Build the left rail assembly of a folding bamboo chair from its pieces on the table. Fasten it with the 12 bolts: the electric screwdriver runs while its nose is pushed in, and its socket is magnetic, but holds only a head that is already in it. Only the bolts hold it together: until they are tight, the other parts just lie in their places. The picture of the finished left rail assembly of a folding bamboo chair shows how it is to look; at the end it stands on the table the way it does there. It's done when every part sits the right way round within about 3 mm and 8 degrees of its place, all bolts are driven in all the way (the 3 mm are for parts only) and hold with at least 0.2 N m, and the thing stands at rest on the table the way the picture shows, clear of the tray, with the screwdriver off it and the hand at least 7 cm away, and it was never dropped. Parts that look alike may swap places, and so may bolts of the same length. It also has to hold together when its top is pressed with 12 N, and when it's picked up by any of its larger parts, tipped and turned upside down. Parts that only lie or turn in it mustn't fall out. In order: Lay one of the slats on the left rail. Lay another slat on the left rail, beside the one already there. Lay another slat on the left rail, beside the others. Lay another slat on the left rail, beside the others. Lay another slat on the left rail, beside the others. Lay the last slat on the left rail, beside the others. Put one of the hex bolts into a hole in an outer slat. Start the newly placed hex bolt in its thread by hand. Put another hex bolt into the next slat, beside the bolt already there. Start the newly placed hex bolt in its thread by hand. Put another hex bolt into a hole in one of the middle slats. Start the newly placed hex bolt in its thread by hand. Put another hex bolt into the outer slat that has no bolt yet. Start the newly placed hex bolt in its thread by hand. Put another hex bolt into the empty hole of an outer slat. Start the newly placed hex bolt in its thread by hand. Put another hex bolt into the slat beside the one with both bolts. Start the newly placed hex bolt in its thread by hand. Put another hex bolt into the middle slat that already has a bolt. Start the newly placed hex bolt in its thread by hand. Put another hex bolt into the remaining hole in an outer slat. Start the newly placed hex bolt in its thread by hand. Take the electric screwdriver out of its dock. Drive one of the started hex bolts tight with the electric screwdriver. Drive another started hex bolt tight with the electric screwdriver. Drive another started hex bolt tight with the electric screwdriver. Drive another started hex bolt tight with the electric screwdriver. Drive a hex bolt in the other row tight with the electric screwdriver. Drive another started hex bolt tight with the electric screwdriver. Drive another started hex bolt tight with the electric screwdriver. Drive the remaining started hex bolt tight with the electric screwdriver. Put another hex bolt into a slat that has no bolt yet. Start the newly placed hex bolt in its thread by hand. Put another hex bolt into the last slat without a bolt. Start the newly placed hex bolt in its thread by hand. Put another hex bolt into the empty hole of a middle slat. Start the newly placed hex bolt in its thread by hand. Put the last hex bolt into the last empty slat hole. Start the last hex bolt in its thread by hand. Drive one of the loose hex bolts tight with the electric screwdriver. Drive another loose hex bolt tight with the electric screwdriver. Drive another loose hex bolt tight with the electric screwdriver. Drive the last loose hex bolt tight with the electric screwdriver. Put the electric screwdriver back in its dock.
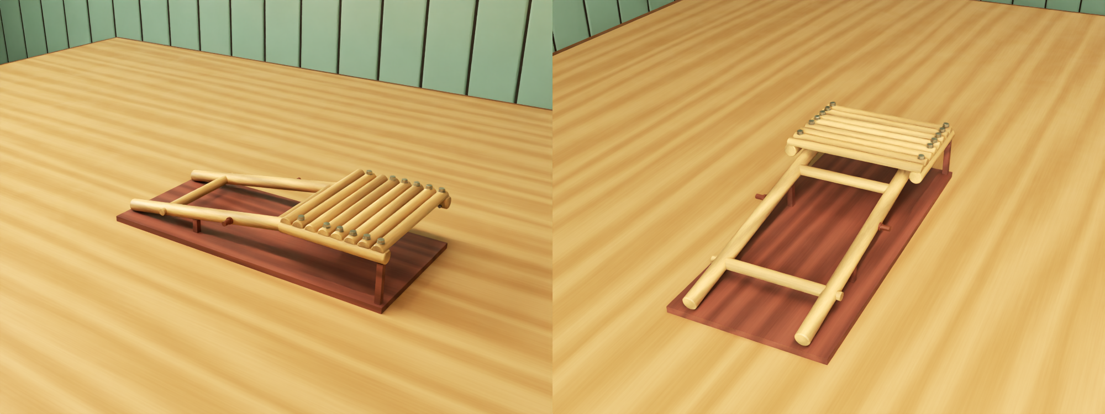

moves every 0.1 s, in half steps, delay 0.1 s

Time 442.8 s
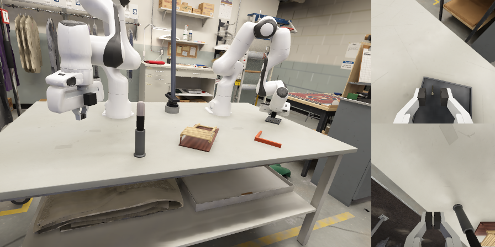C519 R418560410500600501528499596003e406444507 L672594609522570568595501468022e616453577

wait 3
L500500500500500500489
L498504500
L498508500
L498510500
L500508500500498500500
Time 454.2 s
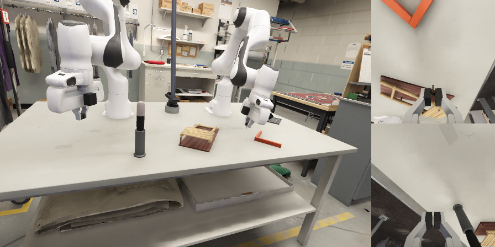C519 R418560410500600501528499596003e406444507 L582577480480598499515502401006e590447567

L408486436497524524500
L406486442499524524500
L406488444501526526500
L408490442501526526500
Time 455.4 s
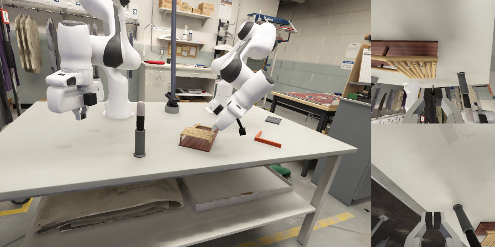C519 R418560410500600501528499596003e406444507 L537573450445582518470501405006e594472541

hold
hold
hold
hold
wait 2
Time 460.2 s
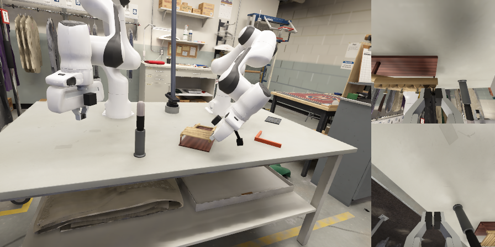C519 R418560410500600501528499596003e406444507 L537584450445581518470501404006e595479537

L500504500
hold
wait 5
L500502502500500500507
hold
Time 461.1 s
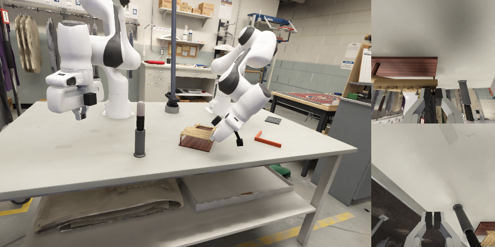C519 R418560410500600501528499596003e406444507 L537584450445581518470501404006e595479537

hold
hold
L500498498
L498498498498500496500
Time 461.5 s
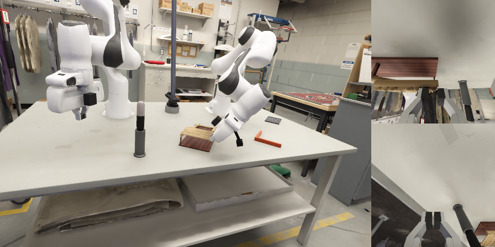C519 R418560410500600501528499596003e406444507 L537585450445581518470501404013e595479537

L498496498497500490500
L498496502494502481500
L498494502493500475500
L496494502489500469500
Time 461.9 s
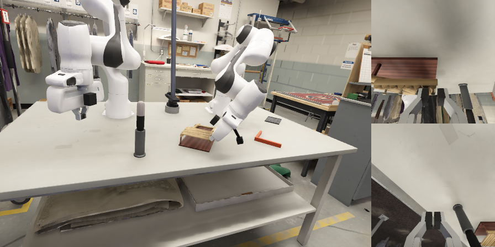C519 R418560410500600501528499596003e406444507 L537584450450585516470501405013e592477538

L496494500488500462500
L496496500486500460500
L496496500486498460500
L498498502490472461500
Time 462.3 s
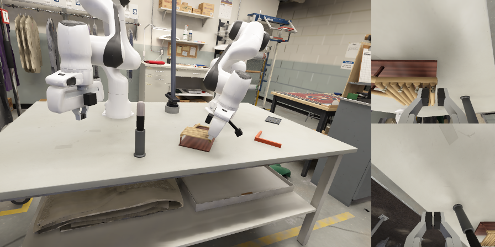C519 R418560410500600501528499596003e406444507 L536583450473596509471501404013e582471540

L498498500494438463500
L500498500497418472500
L502498500500414480500
L504500500501412488500
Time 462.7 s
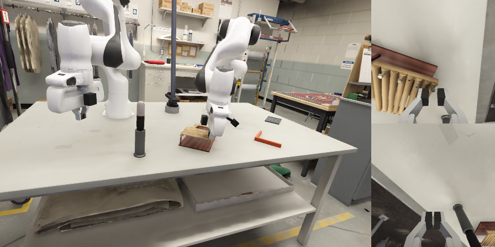C519 R418560410500600501528499596003e406444507 L536583450497600501516501401013e569467543

L500500500501414494500e465498508
L500500500500414498500
L498500500500414500500
L500500498500414500500
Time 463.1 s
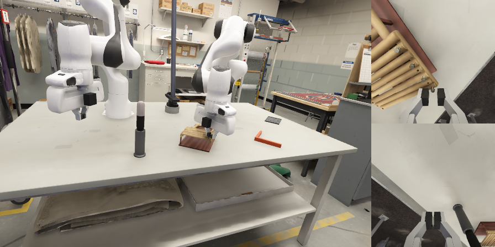C519 R418560410500600501528499596003e406444507 L536583450500600501572501431013e562466544

L498500500500414500500
L500500500500414500500
L500502500500416500500
L500502500500416498500
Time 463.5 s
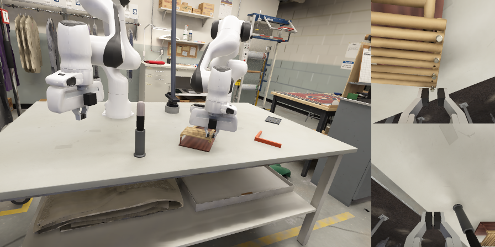C519 R418560410500600501528499596003e406444507 L536583450499600501599501488013e558466545

L500502500500414498500
L500500500500414500500
L500500500500414500500
L498500502500416500500
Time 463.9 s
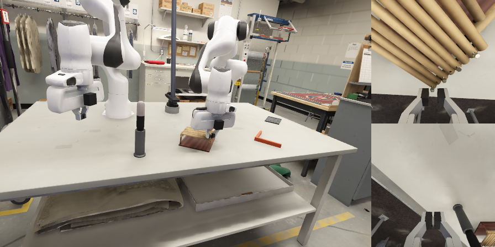C519 R418560410500600501528499596003e406444507 L536583450499600500587501549013e553467547

L498500500500416500500
L500502500500414500500e471506509
L500502502500414500500
L498502502500424498500
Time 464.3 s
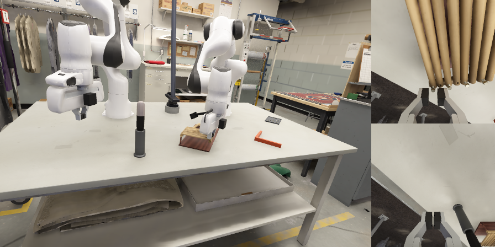C519 R418560410500600501528499596003e406444507 L536583450499600500548501588013e548468548

L502500500500436498500
L498500500500460500500
L500500500500484500500
hold
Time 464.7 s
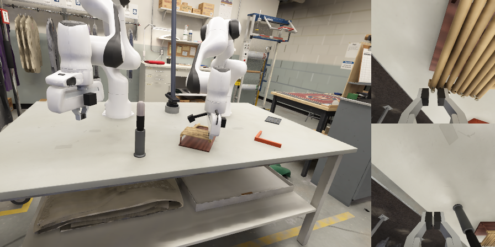C519 R418560410500600501528499596003e406444507 L536583450500600500502500600013e544469549

L500500500
hold
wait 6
L498498500500500500497
L498498500500500500496
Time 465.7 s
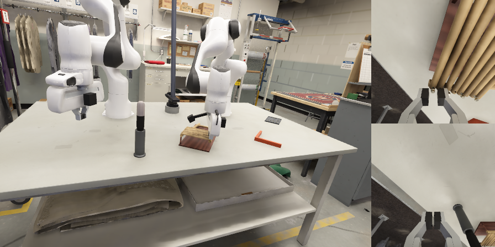C519 R418560410500600501528499596003e406444507 L536583450500600500502500600013e544469549

L500500500500500500508
L502502500500500500497
hold
L500500500500500500497
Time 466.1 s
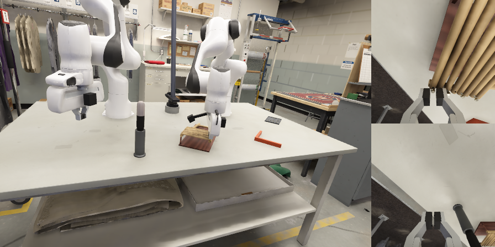C519 R418560410500600501528499596003e406444507 L536583450500600500502500600011e544469549

hold
hold
L498500500500502500500
L500500500500520500500
L500502498500544500500
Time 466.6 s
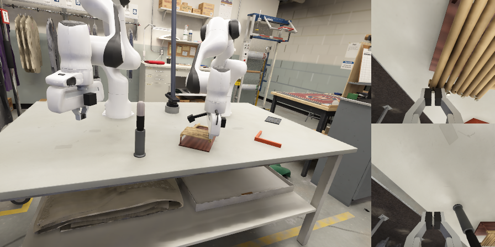C519 R418560410500600501528499596003e406444507 L536583450500600500503500600005e544469549

L500504498500574500500
L500502500500598500500
L502502502500612500500
L502502502500616500500
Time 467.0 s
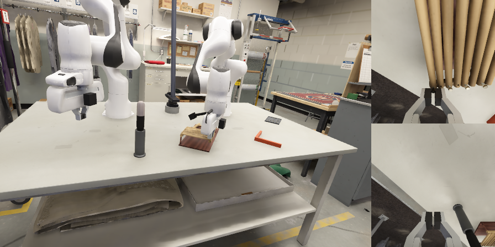C519 R418560410500600501528499596003e406444507 L536583450500600500550500587005e548468548

L502502500502616500500
L500502500502616500500
L500502500500616500500
L502502500500614502500
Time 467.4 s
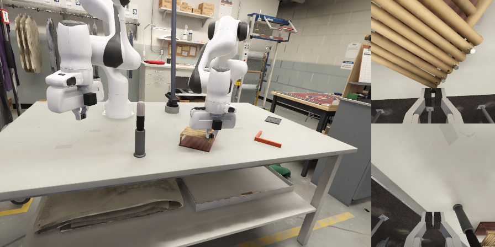C519 R418560410500600501528499596003e406444507 L536583450500600501598500518005e555467546

L502502500500614502500e525500493
L502502500500614500500
L500502500500614500500
L500502500500614500500
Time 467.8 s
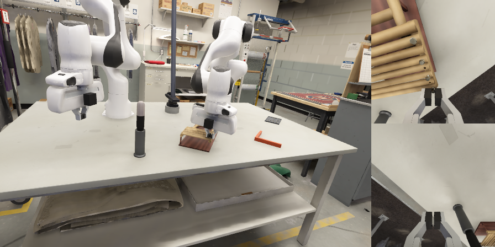C519 R418560410500600501528499596003e406444507 L536583450500600501578501438005e561467545

L502502500500616500500
L502502500500616500500
L502502498500614500500
L502502498500614500500
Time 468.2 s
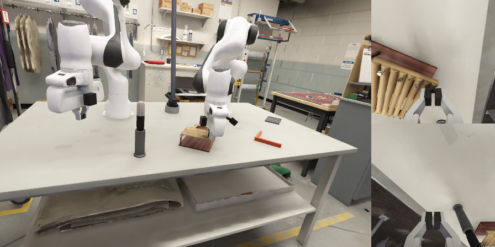C519 R418560410500600501528499596003e406444507 L535583450501600501504501400005e567467543

L502502498500614500500
L502502498500614500500
L502502498500614500500
L500502498500614500500
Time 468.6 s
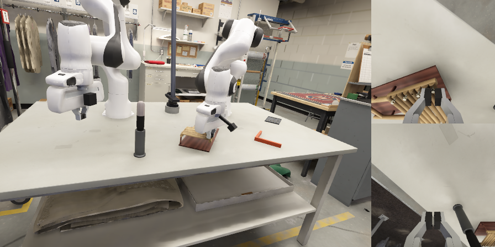C519 R418560410500600501528499596003e406444507 L535583450501600500435501424005e574468541

L500502498500614500500e525510493
L500502498500614500500
L502502498500614500500
L502502498500612502500
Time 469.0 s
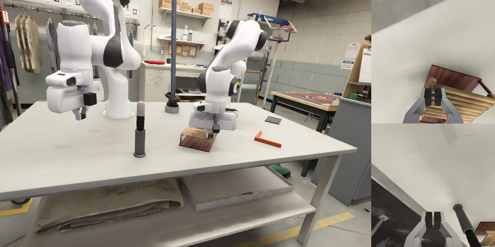C519 R418560410500600501528499596003e406444507 L536583450501600500400501509005e580470540

L500502498500596502500
L500502498500572500500
L500500498500540500500
L500496498500514500500
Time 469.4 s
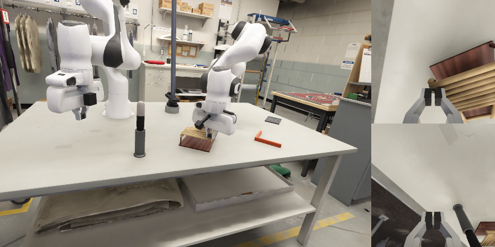C519 R418560410500600501528499596003e406444507 L536584450500600499430501572005e586473539

hold
hold
L500496498
hold
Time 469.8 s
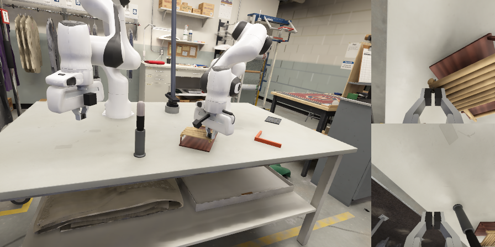C519 R418560410500600501528499596003e406444507 L536583449500600500435501576005e586473539

hold
hold
hold
hold
